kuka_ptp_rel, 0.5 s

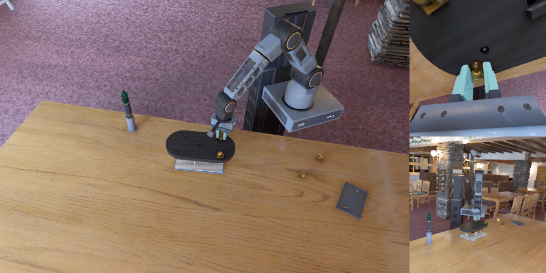R joints 79 33 103 -1 44 -36, 147 -451 123, -1 0 -100, -67 -74 1, 21. Torso joints 480. Base. Camera 969 -854 1088, -63 25 -73, 35 94 1

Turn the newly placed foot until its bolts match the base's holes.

PTP_REL {A1 0.11, A2 -0.71, A3 -0.01, A4 0.33, A5 0.61, A6 -1.35}
GRIP(16.4)
